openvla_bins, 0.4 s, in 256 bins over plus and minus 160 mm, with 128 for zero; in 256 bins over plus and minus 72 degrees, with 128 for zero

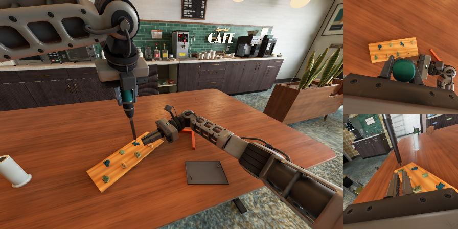R -103 102 468, -85 40 -34, -50 -41 77, 8. L -138 -46 369, -21 60 77, 86 -26 44, 32. Base. Head -10 31. Camera 431, 0 -86 -51

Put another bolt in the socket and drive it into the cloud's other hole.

182 151 118 140 163 86 40 139 137 182 128 128 128 52 128 128 128 128 128
